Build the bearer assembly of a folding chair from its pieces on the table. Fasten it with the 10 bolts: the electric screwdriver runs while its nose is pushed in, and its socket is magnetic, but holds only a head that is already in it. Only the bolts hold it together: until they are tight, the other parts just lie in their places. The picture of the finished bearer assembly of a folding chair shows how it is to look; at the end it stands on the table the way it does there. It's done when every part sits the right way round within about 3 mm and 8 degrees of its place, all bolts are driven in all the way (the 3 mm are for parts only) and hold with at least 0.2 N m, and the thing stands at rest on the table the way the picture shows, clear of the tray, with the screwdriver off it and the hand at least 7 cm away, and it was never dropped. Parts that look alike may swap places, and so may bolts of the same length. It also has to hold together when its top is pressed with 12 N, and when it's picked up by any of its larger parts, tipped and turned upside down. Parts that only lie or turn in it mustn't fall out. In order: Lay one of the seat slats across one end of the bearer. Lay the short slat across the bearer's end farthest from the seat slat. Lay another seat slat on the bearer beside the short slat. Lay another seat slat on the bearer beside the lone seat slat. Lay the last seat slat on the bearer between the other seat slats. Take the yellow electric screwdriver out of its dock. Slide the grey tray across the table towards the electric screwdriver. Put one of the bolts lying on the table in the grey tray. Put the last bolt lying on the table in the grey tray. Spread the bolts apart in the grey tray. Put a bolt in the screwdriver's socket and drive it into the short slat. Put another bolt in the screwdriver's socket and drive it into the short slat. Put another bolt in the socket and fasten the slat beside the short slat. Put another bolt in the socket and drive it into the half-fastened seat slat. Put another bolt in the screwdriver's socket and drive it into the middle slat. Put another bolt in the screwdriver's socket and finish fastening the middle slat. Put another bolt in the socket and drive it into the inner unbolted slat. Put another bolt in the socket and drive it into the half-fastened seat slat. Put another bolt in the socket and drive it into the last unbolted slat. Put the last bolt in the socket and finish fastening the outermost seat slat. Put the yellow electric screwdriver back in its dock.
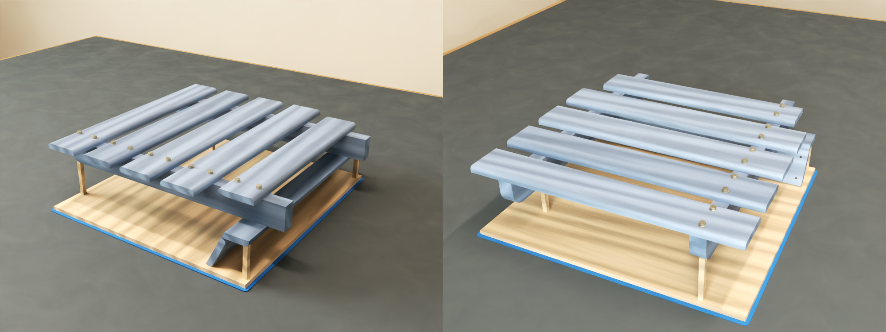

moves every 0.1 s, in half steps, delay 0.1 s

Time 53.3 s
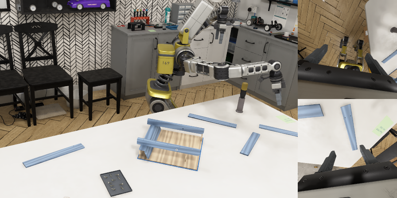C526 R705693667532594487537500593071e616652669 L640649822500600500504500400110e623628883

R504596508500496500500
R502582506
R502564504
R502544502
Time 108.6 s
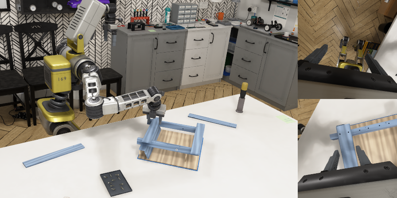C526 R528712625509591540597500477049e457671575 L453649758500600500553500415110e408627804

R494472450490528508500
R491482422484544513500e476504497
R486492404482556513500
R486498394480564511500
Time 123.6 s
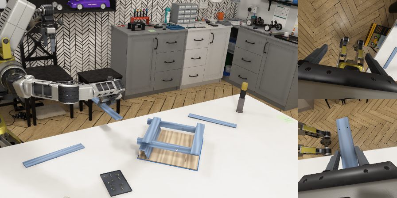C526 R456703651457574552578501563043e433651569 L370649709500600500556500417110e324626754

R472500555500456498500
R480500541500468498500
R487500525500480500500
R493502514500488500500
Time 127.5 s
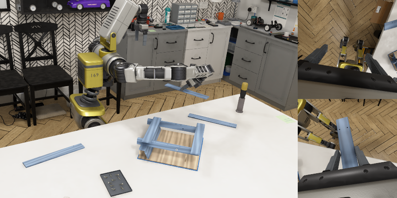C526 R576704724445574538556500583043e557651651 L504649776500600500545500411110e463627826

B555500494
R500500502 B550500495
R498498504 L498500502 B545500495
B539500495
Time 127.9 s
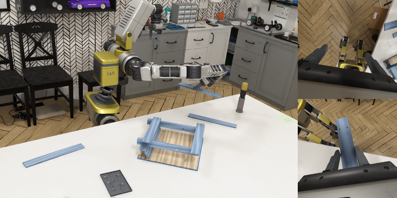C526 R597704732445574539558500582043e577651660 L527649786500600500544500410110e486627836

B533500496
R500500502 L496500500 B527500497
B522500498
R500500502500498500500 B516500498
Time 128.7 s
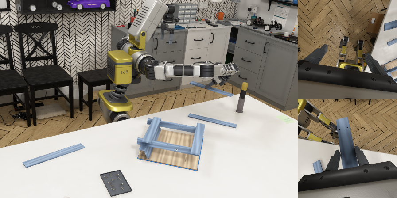C526 R615704739445574539558500581043e594651668 L544649794500600500543500410110e505627844

R503500478500506500500 L512500490500506500500 B500500478
R503500470500508500500 L515500485500508500500 B500500469
R499498466500508500500 L515500483500508500500 B500500461
R499500466500506500500 L515500483500508500500 B501500453
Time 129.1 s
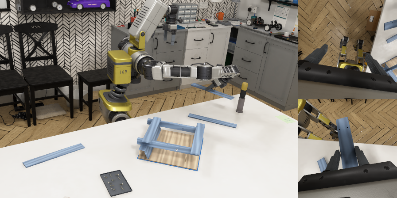C526 R615704728449574544566500575043e588651657 L550649788500600500534500406110e514627842

R499500466500506500500 L513500483500506500500 B501500446
R497500468500506500500 L513500483500506500500 B500500440
R495500470500506500500 L509500482500506500500 B500500434
R493500474500506500500 L507500484500506500500 B500500429
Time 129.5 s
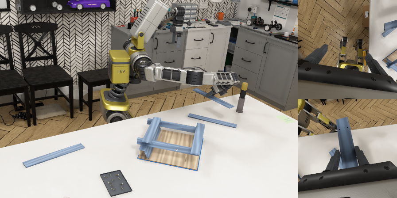C526 R612704701460574553580500560043e572651636 L561649774500600500515500401110e534626833

R493500478500506500500e483494481 L507500486500506500500 B500500424
R491500482500504500500 L506500488 B500500421
R491498484500504500500 L504500488500504498500 B500500418
R493500486 L504502492 B500500416
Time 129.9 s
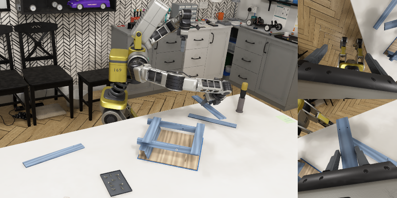C526 R600704670475574562593500538043e545651616 L569649753499600500488500401110e557625817

R494498490500502500500 L502500494500502500500 B500500415
L500500496500502500500 B500500416
B500500417
R502500502 L498500502 B500500419
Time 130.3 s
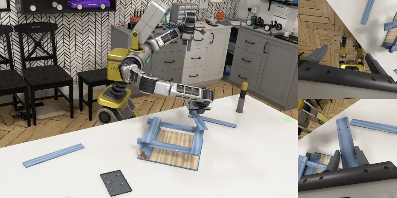C526 R580704642492574567599500512043e513651604 L573649730500600500462500407110e577626795

R504500504 L500500504500498500500 B500500422
R506500506500498500500 L500498508 B500500425
R510500508500496500500 L502500510500496500500 B500500430
R514500509500496500500 L502500512 B500500435
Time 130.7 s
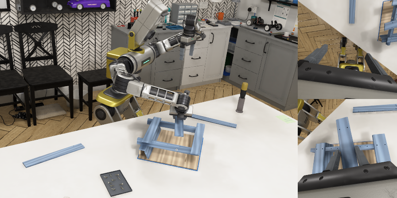C526 R558704623508574567599500489043e484651602 L571649711500600500442500418110e590626773

R516500511500496500500 L502500512500496500500 B500500441
R518500511500494500500 L505500514500496500500 B500500448
R522500511500494500500 L505500516500494500500 B500500455
R527498513500494502500 L507500520500492500500 B500500463
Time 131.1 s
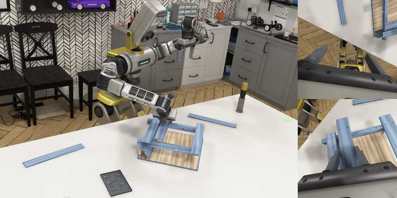C526 R541704614517574565597500475043e465651605 L567649699500600500431500428110e596626757

R529498513500494500500 L509500520500492500500e501498526 B500500471
R531500515500492500500 L509500520500494500500 B500500480
R533500515500492500500 L509500522500492500500 B500500488
R533500515500492500500 L509500522500492500500
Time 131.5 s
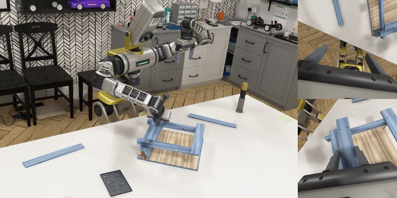C526 R536704612520574564596500470043e461651607 L566649696500600500428500430110e599626752

R529500513500494500500e534494505 L509500520500494500500
R522500509500494500500 L507500516500496500500
R512498506 L504500510500496500500
R506500504
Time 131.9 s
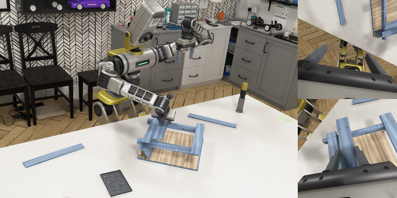C526 R542704614517574565597500475043e468651608 L567649699500600500431500428110e600627755

R502500500
L500500500
hold
hold
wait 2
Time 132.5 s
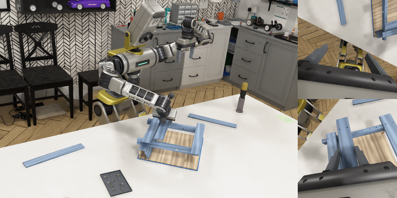C526 R542704614517574565597500475043e468651608 L567649700500600500432500427110e600627755

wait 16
R500504502
R500516506500498500500
R498524508
R500524506
R500522504
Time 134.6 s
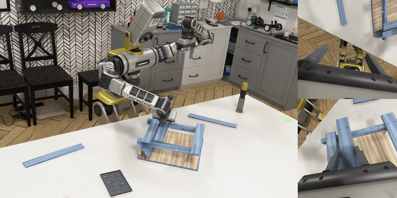C526 R542706616516574565597500476043e468652608 L567649700500600500432500427110e600627755

R500522502
R500520502
R500516500
R500512500
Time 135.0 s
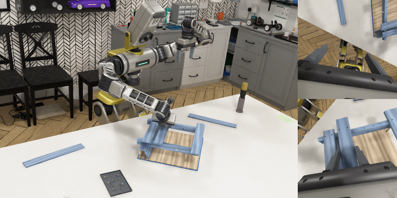C526 R542711616516574565597500476043e469654608 L567649700500600500432500427110e600627755

R500510500
R500506500
hold
R500500500
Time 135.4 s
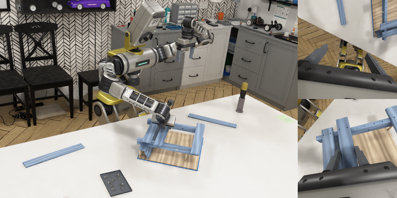C526 R542713616516574565597500476043e469655608 L567649700500600500432500427110e600627755

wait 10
R500502500
R500504498
R500506498
R500504500
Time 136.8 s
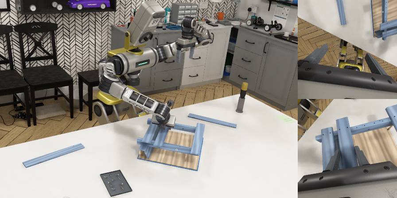C526 R542714616516574565597500476043e469656608 L567649700500600500432500427110e600627755

R500504500
hold
R500504500
hold
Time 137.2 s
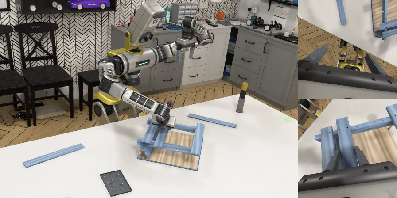C526 R542715616516574565597500476043e469656608 L567649700500600500432500427110e600627755

R500504500
R500504500
hold
R500502500500502500500
R498502500
hold
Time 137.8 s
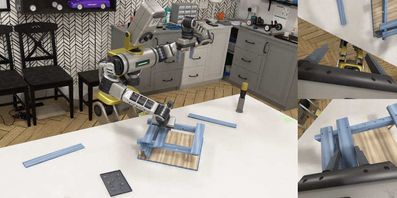C526 R542715616516574565597500476043e469656608 L567649700500600500432500427110e600627755

R500502500
R502502500500498500500
R502502500500496500500
hold
hold
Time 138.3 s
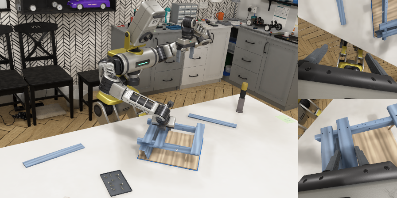C526 R542715616516574565597500477043e470656608 L567649700500600500432500427110e600627755

R500502500500500500500
hold
hold
R500502500500502500500
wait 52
L504504494500496502500
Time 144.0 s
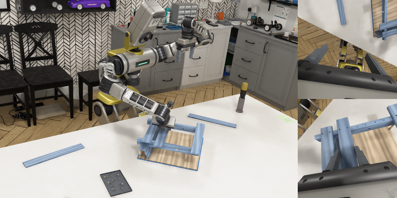C526 R542715616516574566597500477043e469656608 L567649700500600500432500427110e600627755

L513512477500482508500
L530526453501462514500
L551546430501442518500e507520486
L575570417503424522500
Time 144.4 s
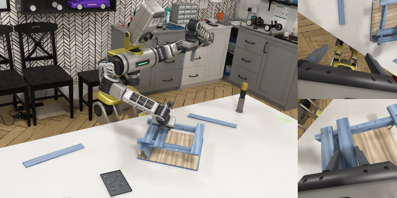C526 R542715616516574566597500477043e469656608 L570652695495600500442497418110e601629753

L601594412505408520500e513536479
L627620417509398514500e513540479
L648640436510394506500
L659652462512396496500e511548482
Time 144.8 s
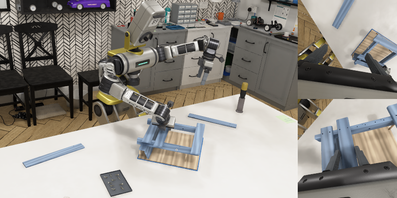C526 R542715616516574566597500477043e469656608 L590671677482598496503497400110e603636749

L660652492514402487500
L649636516513414483500e508536488
L627612531511432482500
L595580532509450482500
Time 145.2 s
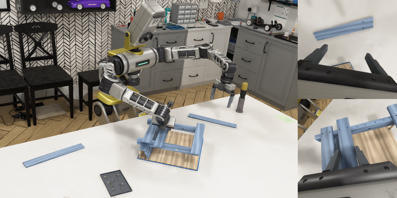C526 R542715616516574566597500477043e469656608 L626704675492600497572504430110e605646745

L559550524506470488500
L526520511502486494500
L508504502
L500500500500500498500
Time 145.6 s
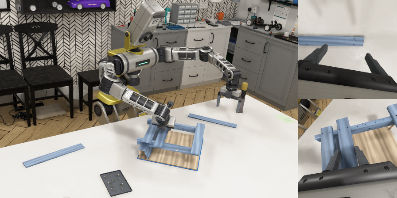C526 R542715616516574566597500477043e469656608 L637713679499600500584501446110e606650744

L500500500
hold
hold
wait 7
R500502498498500500514 L500500500500500500497
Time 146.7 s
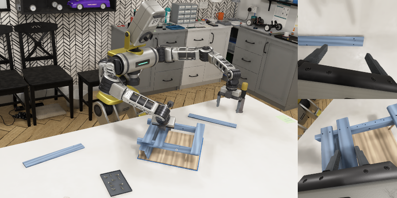C526 R542715616516574566597500477043e469656608 L637713679500600500584500445110e606650744

R500502500498500500506 L500502500500490500500
R500500500500500500500 L500502500500476500493
L500504500500456500500
R500496500 L500506500500434500492e498492494
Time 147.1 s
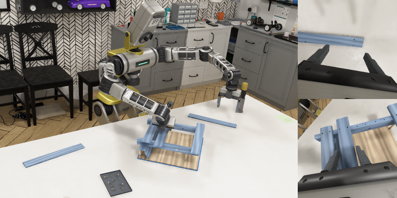C526 R542715616515574565597500477049e469656608 L637713679500600500588500452101e606650744

R500494500 L500508498500420500500
R500492500 L500506498500412500492
R500488500 L498506500500408500500
R500486500 L500508500500406500493
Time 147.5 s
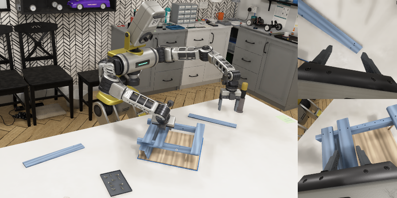C526 R542714616516574565597500477049e469656608 L637715679500600500599500514085e606649744

R500476500498500498500e498482502 L500508500500408500500
R500466498496498498500 L500508500500408500494e498494494
R496456492484494491500 L500510500500414500500
R491450484465486481500 L500516500500424500500
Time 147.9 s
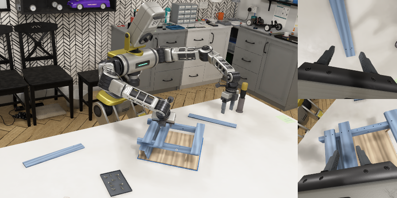C526 R542708616516576564597498478049e468653608 L637717679500600500568500573072e605649743

R483450477449480476500 L498528502500442500500
R483448473439474474500 L500530502500462500500
R481450471435472476500 L500526502500480500500
R481452469431470479500 L500520500500492500503
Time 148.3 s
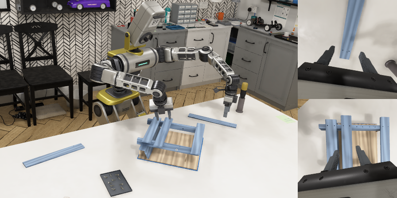C526 R539699611522590539598478495049e458643609 L636721679500600500538500592072e605650742

R481452467431468483500 L500514498
R481448467432468489500 L500510500500502500497
R481450469434470493500
R483452473438474496500 L502502500500500500500
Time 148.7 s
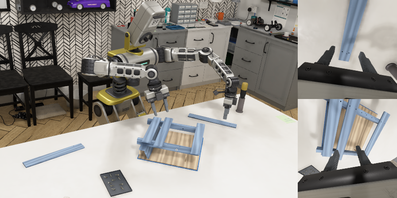C526 R535688605530595497591472530049e446637612 L636725679500600500535500594070e606651742

R485460477448480498500
R489470482462484499500
R494482488474490501500e488488506
R496488492482494503500
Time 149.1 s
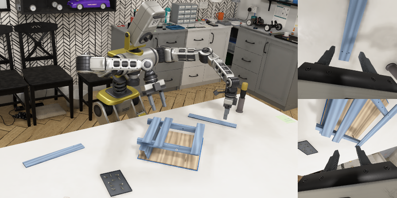C526 R531679599536587465583488554049e440634614 L637725679500600500535500594070e606652742

R498492496490496500500
R498496498494498500500
hold
R500498500
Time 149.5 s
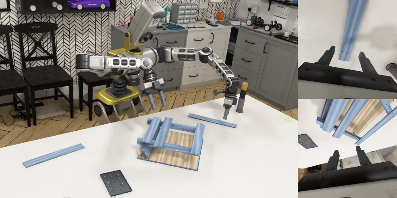C526 R531678599536584460582492557049e439633615 L637725679500600500535500594070e606651742

hold
hold
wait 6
L500506500500500500496
L500518500
